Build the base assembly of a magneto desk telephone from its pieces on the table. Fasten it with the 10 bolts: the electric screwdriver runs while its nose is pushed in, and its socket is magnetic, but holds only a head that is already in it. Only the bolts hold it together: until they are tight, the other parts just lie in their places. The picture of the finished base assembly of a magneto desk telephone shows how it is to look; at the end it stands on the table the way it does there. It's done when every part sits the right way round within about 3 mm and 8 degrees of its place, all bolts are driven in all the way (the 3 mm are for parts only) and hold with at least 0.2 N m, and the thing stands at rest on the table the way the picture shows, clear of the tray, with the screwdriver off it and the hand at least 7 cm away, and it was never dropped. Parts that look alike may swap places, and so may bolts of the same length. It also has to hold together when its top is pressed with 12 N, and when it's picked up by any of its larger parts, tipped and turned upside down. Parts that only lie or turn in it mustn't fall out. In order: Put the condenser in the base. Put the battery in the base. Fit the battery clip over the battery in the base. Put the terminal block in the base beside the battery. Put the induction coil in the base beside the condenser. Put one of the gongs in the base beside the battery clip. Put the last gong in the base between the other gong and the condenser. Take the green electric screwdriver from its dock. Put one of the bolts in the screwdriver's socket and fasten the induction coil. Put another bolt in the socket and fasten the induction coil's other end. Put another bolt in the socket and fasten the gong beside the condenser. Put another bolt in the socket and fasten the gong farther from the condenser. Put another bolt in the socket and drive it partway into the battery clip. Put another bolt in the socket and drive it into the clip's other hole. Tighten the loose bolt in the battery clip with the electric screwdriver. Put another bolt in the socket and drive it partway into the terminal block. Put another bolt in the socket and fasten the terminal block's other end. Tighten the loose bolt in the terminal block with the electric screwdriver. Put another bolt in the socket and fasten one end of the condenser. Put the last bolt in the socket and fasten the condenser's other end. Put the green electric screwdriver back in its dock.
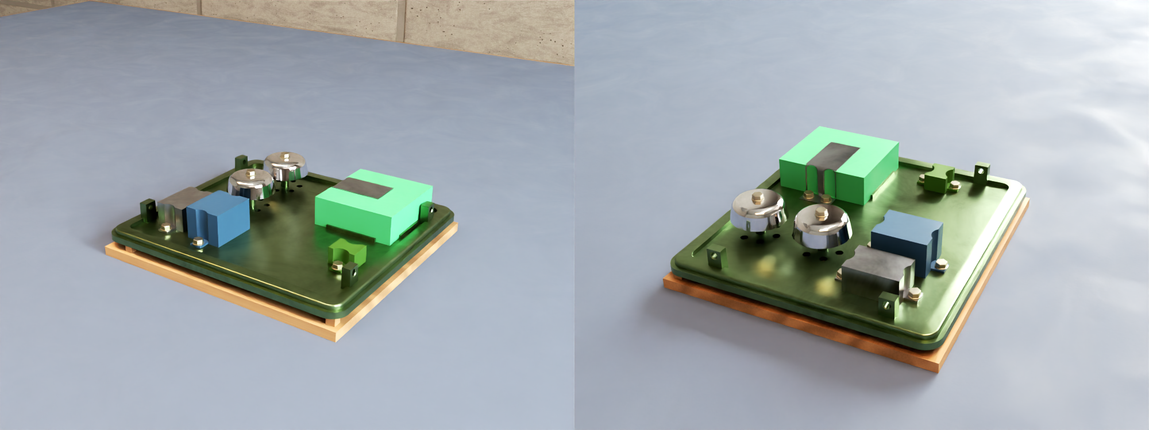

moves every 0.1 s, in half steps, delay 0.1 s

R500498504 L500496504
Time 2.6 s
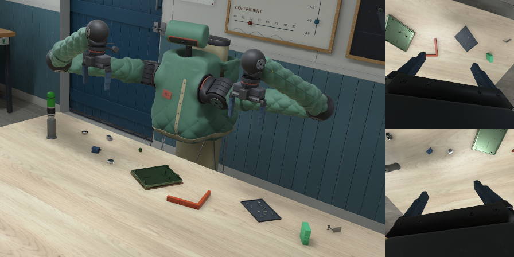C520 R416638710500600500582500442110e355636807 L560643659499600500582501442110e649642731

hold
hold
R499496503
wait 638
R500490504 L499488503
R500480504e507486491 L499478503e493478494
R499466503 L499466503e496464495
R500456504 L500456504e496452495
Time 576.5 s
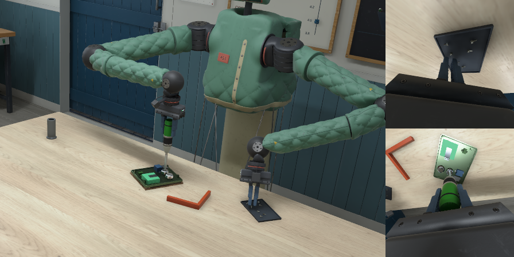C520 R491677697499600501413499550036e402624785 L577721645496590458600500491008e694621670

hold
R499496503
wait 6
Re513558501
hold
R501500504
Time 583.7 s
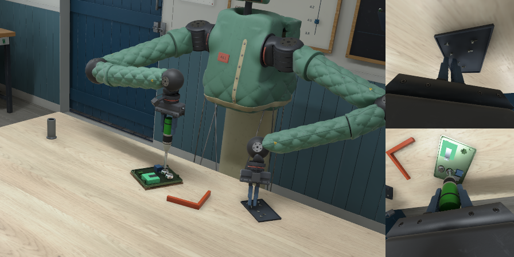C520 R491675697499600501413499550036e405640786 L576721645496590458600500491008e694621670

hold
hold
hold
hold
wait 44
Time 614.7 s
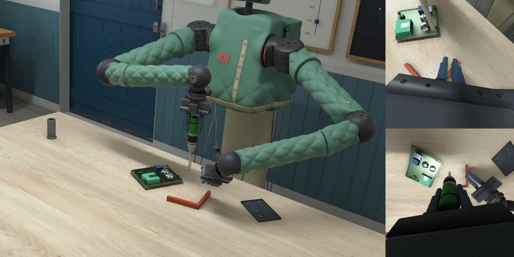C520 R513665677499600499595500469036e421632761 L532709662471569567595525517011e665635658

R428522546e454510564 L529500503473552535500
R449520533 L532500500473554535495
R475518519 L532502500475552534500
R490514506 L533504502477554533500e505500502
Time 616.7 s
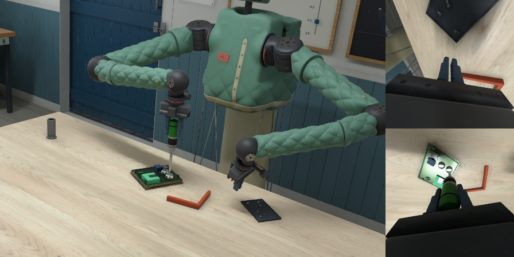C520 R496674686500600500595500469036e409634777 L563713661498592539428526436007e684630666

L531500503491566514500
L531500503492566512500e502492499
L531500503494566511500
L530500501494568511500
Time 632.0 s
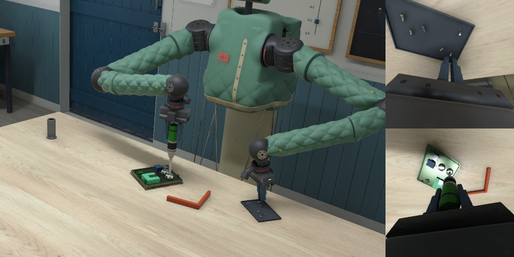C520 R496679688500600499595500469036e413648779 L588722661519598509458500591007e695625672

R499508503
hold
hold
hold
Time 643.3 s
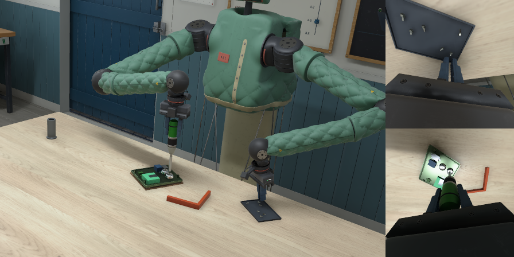C520 R496674688500600499595500469036e414650779 L588722660519598509458500591007e695624672

L499502503504496490500
L499504503509494484500
L498506501507494486500
L499506503503496492500
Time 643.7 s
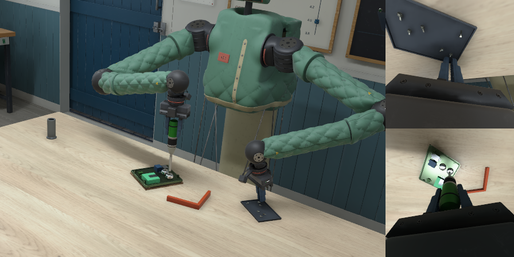C520 R496674688500600500595500469036e414650779 L588723660526596514455500589007e692626670

L501508502
L501508502
L501504502
L499496503
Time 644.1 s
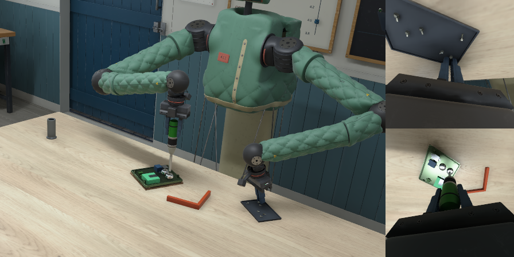C520 R496674688500600499595500469036e414650779 L588724660528595515454500589007e690628669

hold
hold
hold
hold
hold
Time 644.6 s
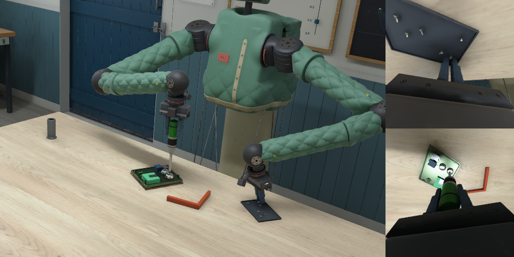C520 R496674688500600500595500469036e414650779 L588724660528595515454500589007e690628669

hold
L501496502500500500503
L501496502500500500503
L501498502500500500503
L499498503500500500490
hold
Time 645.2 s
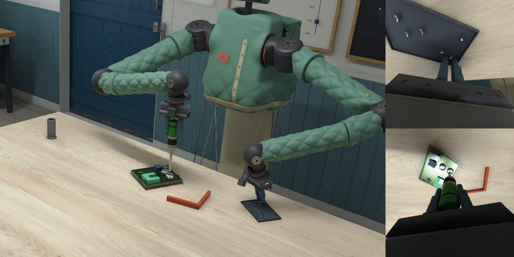C520 R496674688500600500595500469036e414650779 L588724660528595515454500589010e690628669

hold
hold
hold
hold
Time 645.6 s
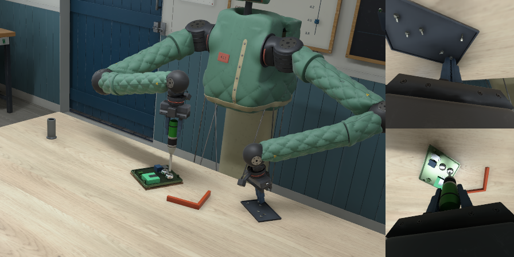C520 R496674688500600500595500469036e414650779 L588724660528595515454500589001e690628669

hold
hold
hold
hold
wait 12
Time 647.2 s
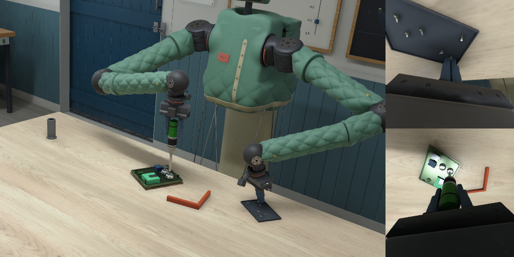C520 R496674688500600500595500469036e414650779 L588724660528595515454500589002e690628669

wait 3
R499492503 L499492503
R499478503e494470490 L499478503
R503464501500492500500e484434483 L491466504494498502500
R514458492500472500500e483404468 L464462512479490506500
R526462485500452500500e499422460 L435468522461482511500
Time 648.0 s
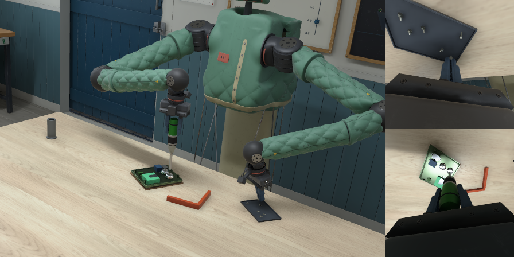C520 R496671688499600500596500471036e412643778 L587721660527595514453501589002e691626669

R532468478500440500500 L416474527451476517500
R536472477499436498500 L407478526447472523500
R538476476499434498500 L403482528447472528500
R539474478498436501500 L404482530450472531500
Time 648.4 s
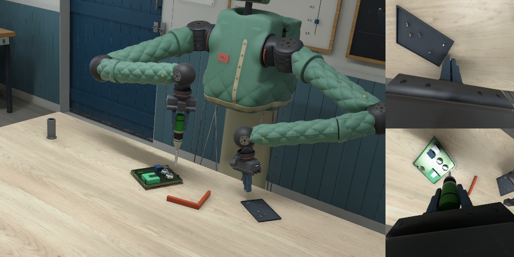C520 R503666684500600500599500510036e413632770 L571716665516598486439521576002e684630666

R539474480498436501500e528474457 L404480534449474533500
R539474480500434500500 L405478536450474535500
R537474481500434500500 L402476535453476538500
R540472482499434498500 L401478533454478542500
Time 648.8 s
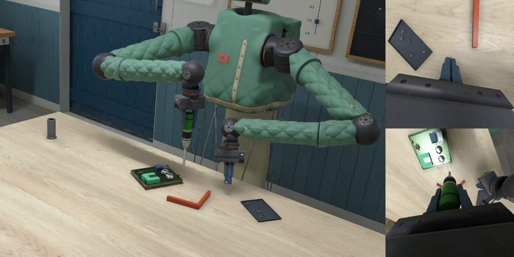C520 R511662679500600500584500554036e418627762 L552713671500589454420528553002e671642662

R537472481499436498500 L401480533456480546500
R534472482498438501500 L408480528458482545500e411568503
R533480485498444501500 L416480512464486540500
R528490489500456500500 L435484494473490530500
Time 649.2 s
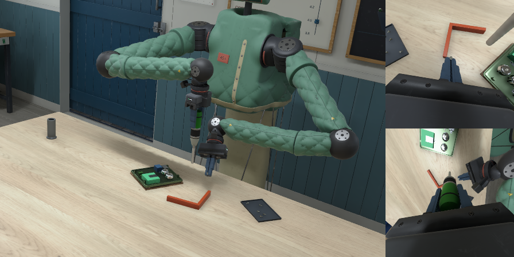C520 R518657674500600500551500586036e424622755 L532709676485569429407514533002e652657661

R517506495500474500500 L462490481485496517500
R508512499500488500500 L483494479
R503508503 L497496486
L499496496500500500500
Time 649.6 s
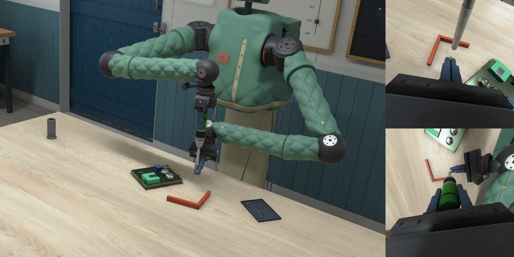C520 R523658672500600500531500595036e427622752 L522707673479557420404504528002e645661662

hold
hold
hold
hold
R499496503500498500500
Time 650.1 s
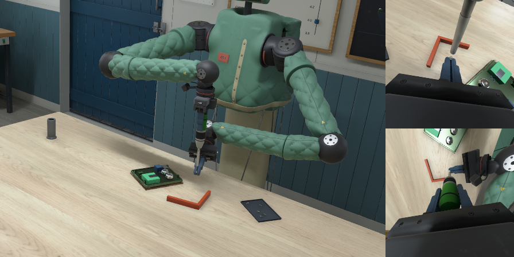C520 R523659672500600500531500595036e427622752 L522707673479557420404504528002e646660662

hold
hold
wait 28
R501504502
R501514502
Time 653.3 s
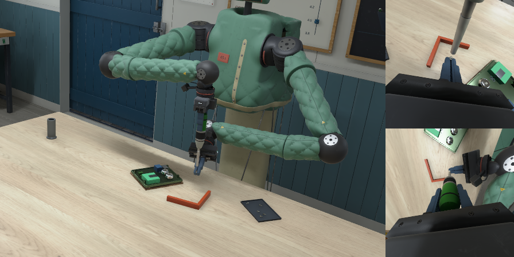C520 R523659672500600500530500595036e427622752 L522707672479557420404504528002e646660662

R501518502
R501512502
R501504502
L501496504
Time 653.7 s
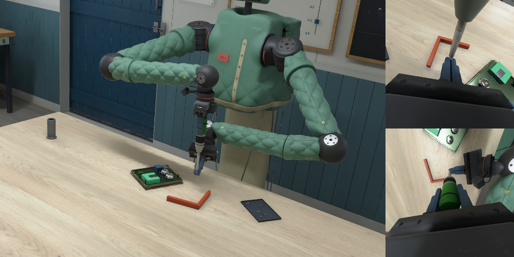C520 R523663672500600500530500595036e427624752 L522707672479557420404504528002e646660662

hold
R500494504
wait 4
L499496503
hold
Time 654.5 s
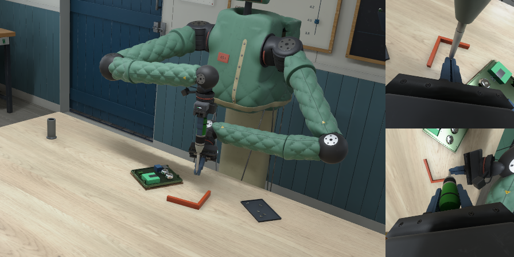C520 R523663672500600500530500595036e427624752 L522707673479557420404504528002e646660662

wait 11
R499496503
R500500504
R500504504500504500500
R500504504498536501500e503510501
R497500503498578501500
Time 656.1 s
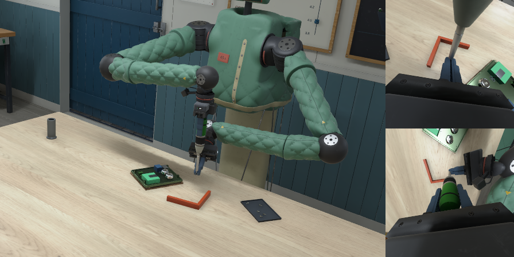C520 R523664672500600500531500595036e427625752 L522707673479557420404504528002e646660662

R497498503500606500500
R497498503500614500500e507530501
R499498503500614500500
R500496504498612501500
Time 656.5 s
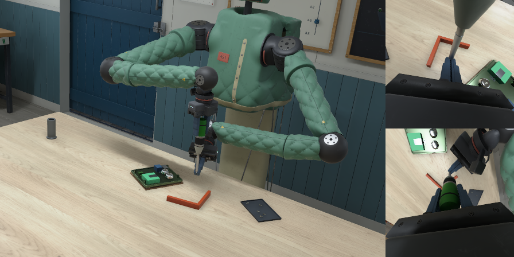C520 R522665672500600500583500556036e428629753 L522707673479557421404504528001e646660662

R500496504498614501500e510528498
R500496504500612500500
R500496504500610500500
R500494504500614500500
